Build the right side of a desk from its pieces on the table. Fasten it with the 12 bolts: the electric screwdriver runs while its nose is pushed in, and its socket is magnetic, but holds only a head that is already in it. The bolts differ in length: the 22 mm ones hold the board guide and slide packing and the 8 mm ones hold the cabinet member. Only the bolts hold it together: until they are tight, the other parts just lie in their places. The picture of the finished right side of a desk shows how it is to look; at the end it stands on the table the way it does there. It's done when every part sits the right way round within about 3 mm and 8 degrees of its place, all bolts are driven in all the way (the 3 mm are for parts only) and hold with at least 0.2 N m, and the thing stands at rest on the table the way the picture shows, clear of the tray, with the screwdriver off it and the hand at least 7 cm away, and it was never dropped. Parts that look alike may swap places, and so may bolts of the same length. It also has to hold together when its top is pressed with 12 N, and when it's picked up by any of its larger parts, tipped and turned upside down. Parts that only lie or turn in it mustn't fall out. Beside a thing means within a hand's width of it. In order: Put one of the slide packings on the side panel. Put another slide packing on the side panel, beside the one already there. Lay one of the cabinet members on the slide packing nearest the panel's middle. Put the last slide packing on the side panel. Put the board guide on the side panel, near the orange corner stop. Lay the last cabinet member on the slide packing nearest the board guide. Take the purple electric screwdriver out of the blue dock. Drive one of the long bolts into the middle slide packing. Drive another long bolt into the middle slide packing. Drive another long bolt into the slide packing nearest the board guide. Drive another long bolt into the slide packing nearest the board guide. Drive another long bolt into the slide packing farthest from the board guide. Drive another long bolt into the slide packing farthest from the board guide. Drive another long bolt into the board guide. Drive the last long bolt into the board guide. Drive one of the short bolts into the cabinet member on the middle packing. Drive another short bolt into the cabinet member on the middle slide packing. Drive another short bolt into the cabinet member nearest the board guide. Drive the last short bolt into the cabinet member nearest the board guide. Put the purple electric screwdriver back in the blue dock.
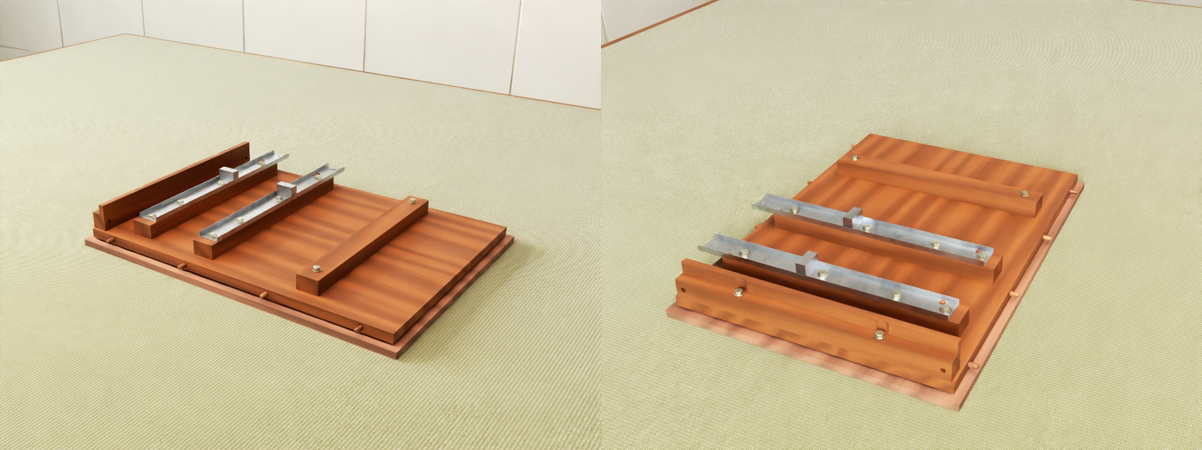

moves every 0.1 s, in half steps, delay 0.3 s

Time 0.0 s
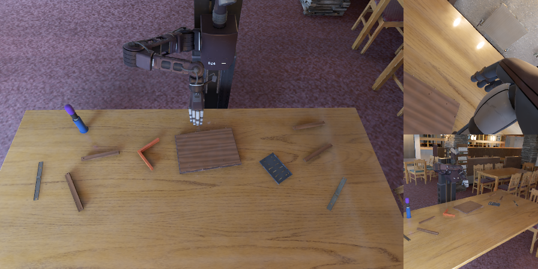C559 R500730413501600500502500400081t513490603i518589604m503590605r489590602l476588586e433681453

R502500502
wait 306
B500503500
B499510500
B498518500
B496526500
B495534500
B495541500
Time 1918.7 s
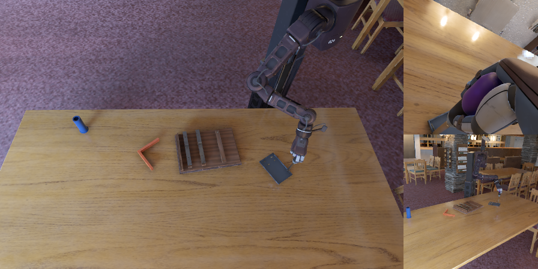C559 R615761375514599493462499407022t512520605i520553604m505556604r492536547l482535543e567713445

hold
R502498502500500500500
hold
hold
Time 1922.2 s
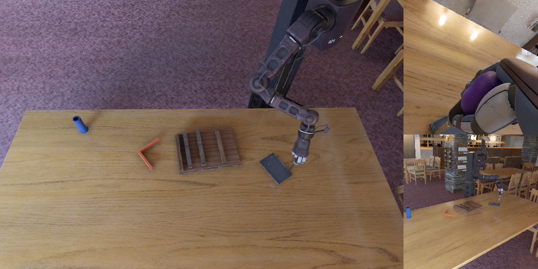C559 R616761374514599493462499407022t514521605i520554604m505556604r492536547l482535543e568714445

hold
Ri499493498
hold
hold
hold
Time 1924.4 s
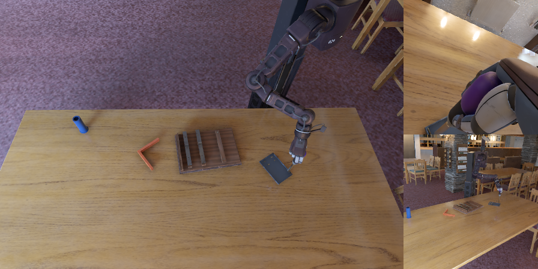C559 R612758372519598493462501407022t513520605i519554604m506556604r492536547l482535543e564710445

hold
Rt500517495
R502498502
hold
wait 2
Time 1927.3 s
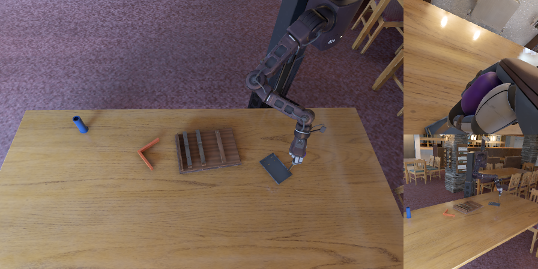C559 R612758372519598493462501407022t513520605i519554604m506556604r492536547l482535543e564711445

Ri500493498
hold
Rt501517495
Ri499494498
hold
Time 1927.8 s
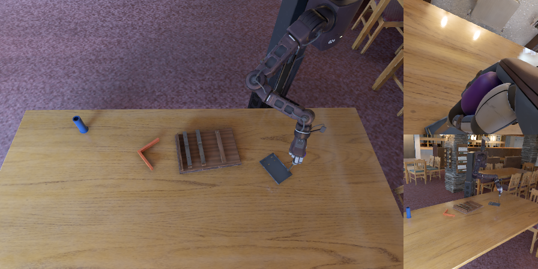C559 R612758372519598493462501407022t513520605i520553604m506556604r492536547l482535543e564711445

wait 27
Rt502517495
hold
R502496504498502500500
R498498504498504498500
R492498508496508494500t501517495
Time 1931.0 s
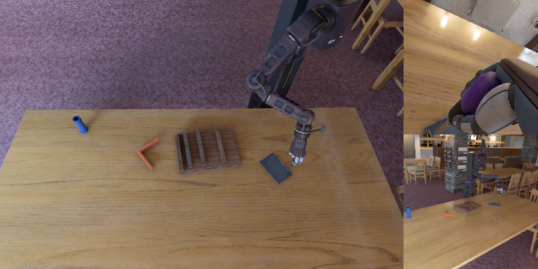C559 R612758372519598493462501407022t514520605i520553604m506556604r492536547l482535543e564711445

R486498512494514490500
R482498518492518486500
R478500524488524482500e485508542
R476500524488528480500
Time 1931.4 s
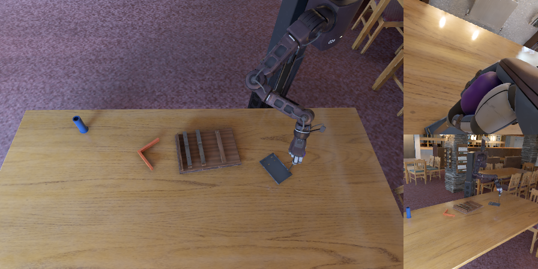C559 R611758373521597490459500409022t514520605i520553604m506556604r492536547l482535543e563711448

R474502524490530478500
R474504524490528478500
R472506526490528476500
R472508524492528476500
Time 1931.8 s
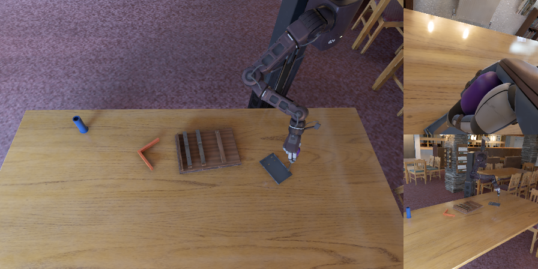C559 R606758377530593479444500417022t514520605i520553604m506556604r492536547l482535543e560714457

R472508522494528474500t500517495
R474510522494528474500
R476512524494528474500e509516552
R476514522496526474500t502517495
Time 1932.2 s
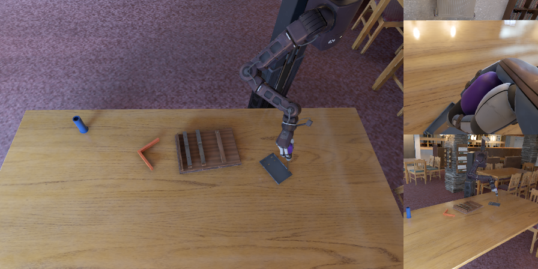C559 R601759381540586467430505429022t514520605i520553604m506556604r492536547l482535543e561718469

R476514520496524474500
R476516520498524472500
R478518522498526470500
R476520520500526468500
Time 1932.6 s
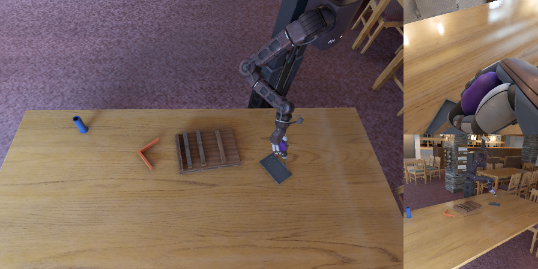C559 R595762385549575455419519444022t513520605i520553604m506556604r492536547l482535543e562720478

R478520520500524470500
R478520520500522468500
R482520518502522470500
R482522518504522470500e502498520
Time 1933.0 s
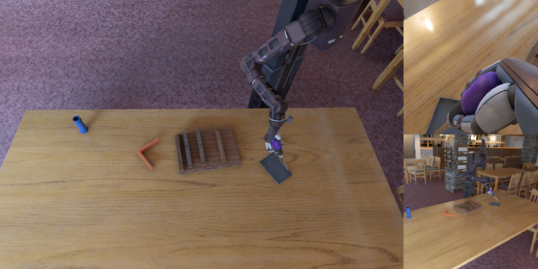C559 R591765388554565447417534456022t513520605i520553604m506556604r492536547l482535543e566723487

R482524518504520468500t502517496m499490496
R482526518505520466500
R484524518508520468500
R484526516510518468500
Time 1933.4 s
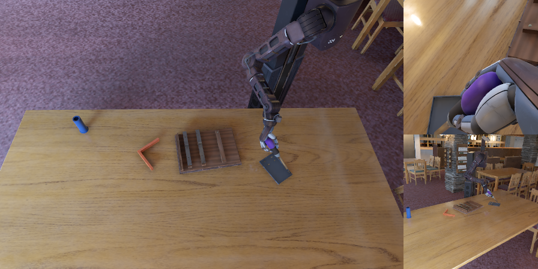C559 R587769392558554439420551469022t513521605i520553604m506556604r492536547l482535543e567723492

R486530518510518468500
R486528514510516468500
R488522512510514472500
R490518510508510478500
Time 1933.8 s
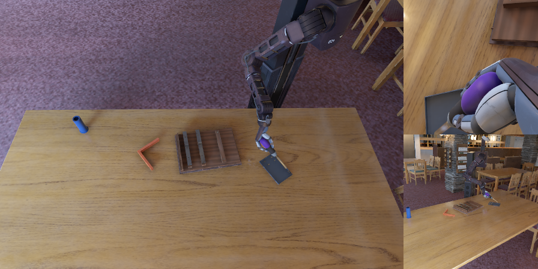C559 R583775395561542433432572483021t513521605i520553604m505556604r492536547l482535543e566722493

R494512508506508484500
R498508506504504490500
R500502504502502496500
R502500502
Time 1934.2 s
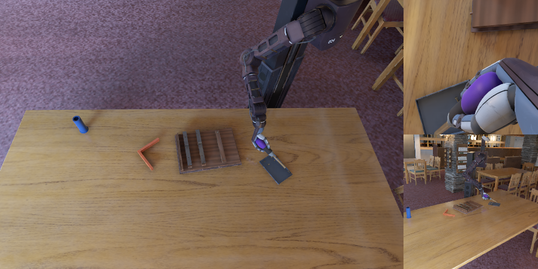C559 R581779397562536430443582491021t513521605i520554604m505556604r492536547l482535543e564720493

hold
hold
hold
hold
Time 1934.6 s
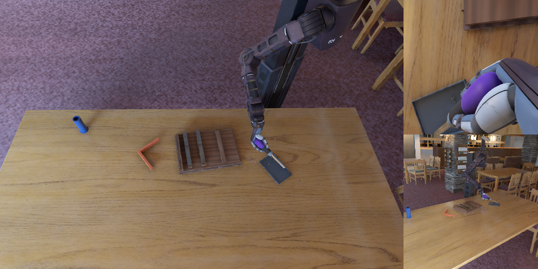C559 R581780398562535430446584493021t514521605i520554604m505556604r492536547l482535543e564720493

hold
hold
hold
Rt501516495
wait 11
Ri499493498
hold
hold
hold
Rt500516496
hold
hold
Rt502517496
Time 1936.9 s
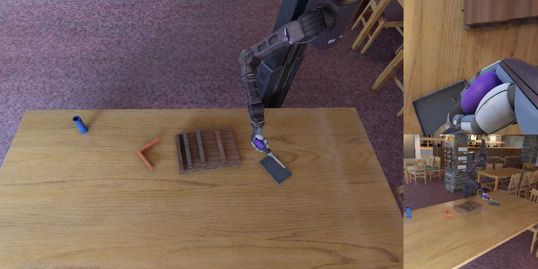C559 R581780398562535430446584493021t513521605i520553604m505556604r492536547l482535543e564720493

hold
hold
hold
hold
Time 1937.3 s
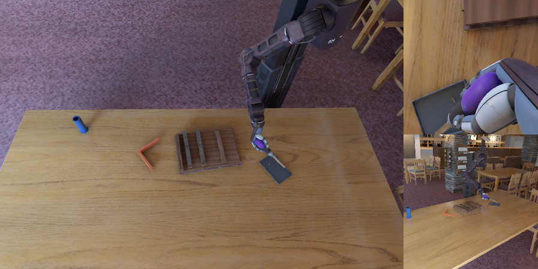C559 R581780398562535430446584493021t513521605i520553604m505556604r492536547l482535543e564720493

hold
hold
Ri498493498
hold
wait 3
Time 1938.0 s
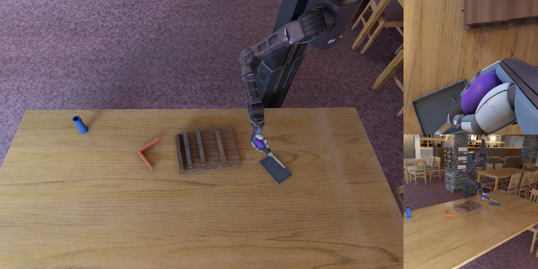C559 R581780398562535430446584493022t513521605i519554605m505556604r492536547l482535543e564720493

hold
hold
hold
hold
hold
Rt501516495
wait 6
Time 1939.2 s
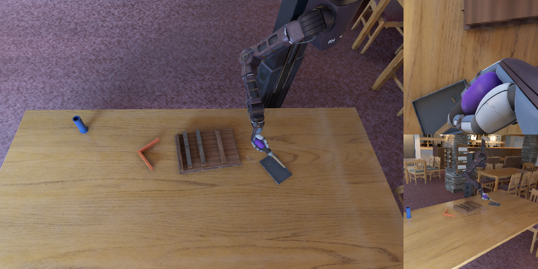C559 R581780398562535430446584493022t513521605i519553605m505556604r492536547l482535543e564720493

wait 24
Rt501516496
R504498500
R506500498
R508502496500500498500
R510504494
R510504494
R510506494
R508506494500498500500
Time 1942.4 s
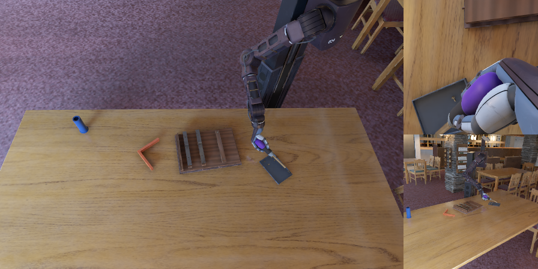C559 R582781397563534430446584493022t513521605i519553605m505556604r492536547l482535543e564721492

R508506494
R508504496
R510504498
R510502498
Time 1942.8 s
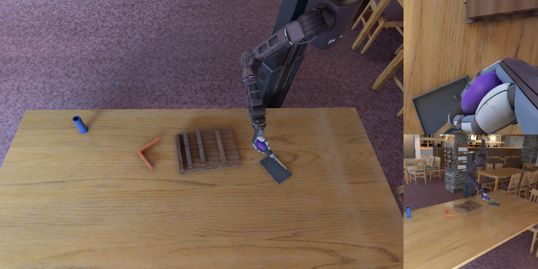C559 R583782396563534431446584493022t513521605i519553605m505556604r492536547l482535543e565722491

R508500498
R506500496
R506500496
R506498494
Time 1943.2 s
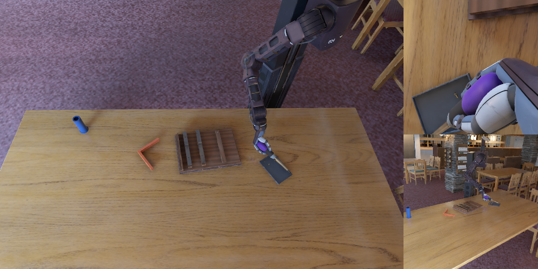C559 R585783395563534430447584493022t513521605i519553605m505556604r492536547l482535543e566723490

R506498494
R506498494
R508498494
R502498500
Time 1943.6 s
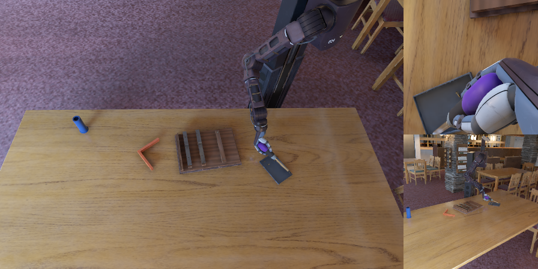C559 R585783394563534430446584493022t513521605i519553605m505556604r492536547l482535543e567723489

hold
hold
hold
hold
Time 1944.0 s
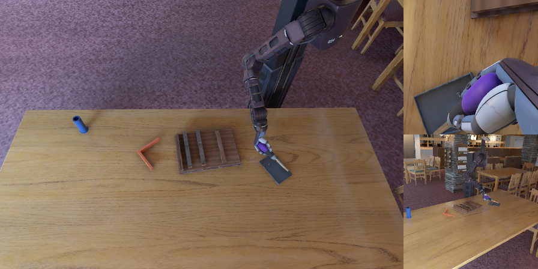C559 R585783394563534431446584493022t513521605i519553605m505556604r492536547l482535543e567723489

R504500500
hold
R506500500
R508500502498502500500
R508502502
R508502500
R504506494500496496500
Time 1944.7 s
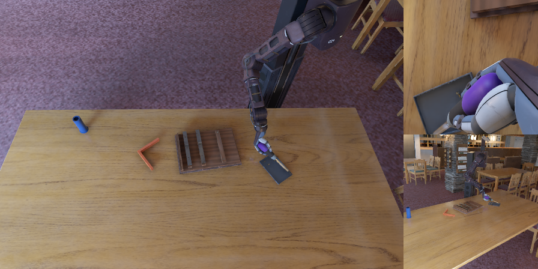C559 R585783394563534430446584493022t513521605i519553605m505556604r492536547l482535543e567724490

R498512488502490488500
R492522488502492478500
R494530498500500472500
R502530510500512474500e492494490
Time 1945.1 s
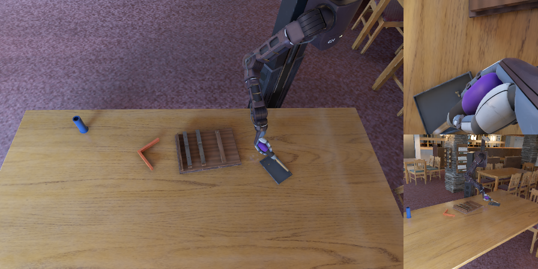C559 R585784395564532430448585492022t513521605i519553605m505556604r492536547l482535543e565722488

R514516520506522482500
R524496518514522492500
R526476508522518504500
R518468492526510510500
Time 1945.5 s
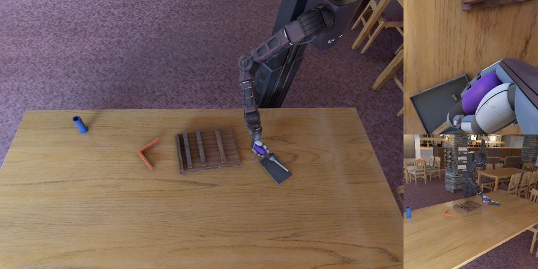C559 R584789395567521429463592493021t513521605i519553605m505556604r492536547l482535543e562720485

R506470478526500510500
R498484472520490502500
R492504476510486490500
R490518488504492480500
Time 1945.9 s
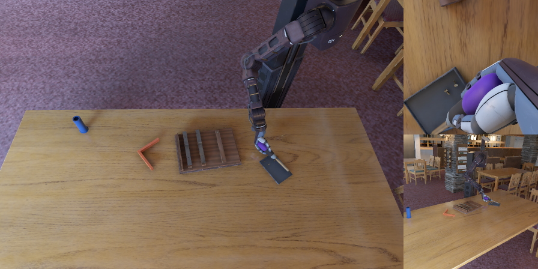C559 R586785397559533426461592510021t513521605i519553605m505556604r492536547l482535543e565722487

R492528500500502472500
R504526510500512474500
R514516516504520482500
R522496516514522494500
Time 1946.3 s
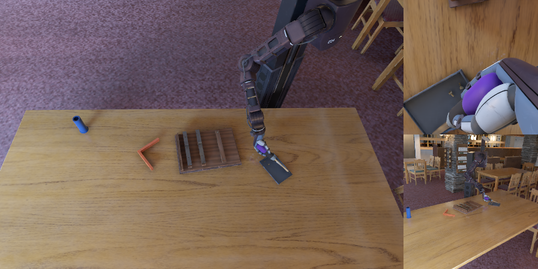C559 R584786394566533432468594514021t513521605i519553605m505556604r492536547l482535543e562720481

R524478512522520504500
R518468496526510510500e482482482
R508470482526500510500
R496484474520490502500
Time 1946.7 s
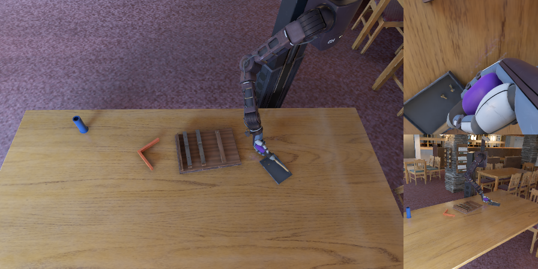C559 R585788397560530426480596522021t513521605i519553605m505556604r492536547l482535543e563721484

R488504476512486490500t500517496
R488520484504490480500
R494530498500502472500
R504526510500512474500
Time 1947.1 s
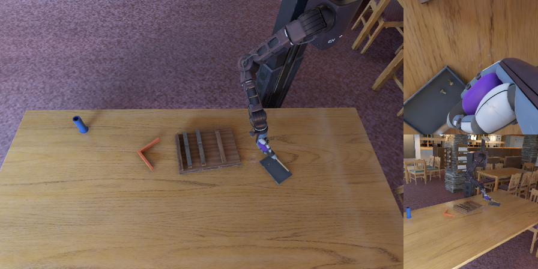C559 R585784395559542431477591535021t513520605i519553604m505556604r492536547l482535543e559717477

R514514520506522482500
R522496518514524494500
R524478508522520504500
R518468496526510510500
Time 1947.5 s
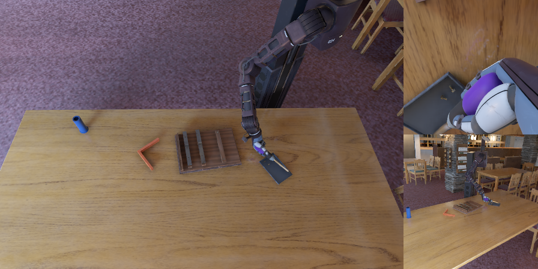C559 R584789395564532430493593536021t513521605i519553605m505556604r492536547l482535543e563720478

R508470482526498510500e473472450
R498486476520490502500
R488506476512486490500t501517495
R488520486504490480500i500494498
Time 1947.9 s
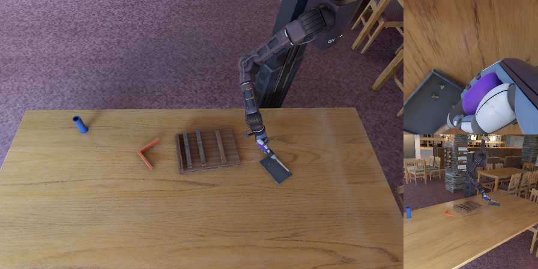C559 R587785397555543429496587549021t513520605i519553604m505556604r492536547l482535543e559717476

R494528498500500474500
R504528510500512474500
R516516520506522482500
R522496518514524494500
